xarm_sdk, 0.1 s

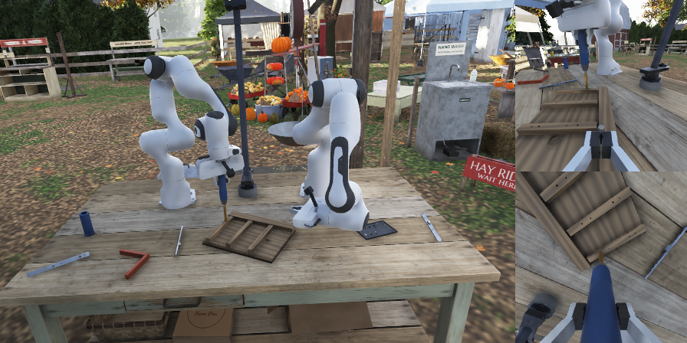R 329 -90 226, 0 0 -100, 50 -87 0, 32. L 421 199 123, -50 -87 -6, -87 50 -1, 2. Camera 1645 69 798, -93 -1 -38, 1 100 -5
right.set_servo_cartesian([329.3, -89.7, 225.7, -179.9, 0.1, 30.0])
right.set_gripper_position(339)
left.set_servo_cartesian([421.1, 199.0, 123.1, -174.4, -86.8, -125.6])
left.set_gripper_position(17)

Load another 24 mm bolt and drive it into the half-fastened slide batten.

right.set_servo_cartesian([329.2, -88.7, 228.7, -179.9, 0.0, 29.9])
right.set_gripper_position(2)
left.set_gripper_position(3)
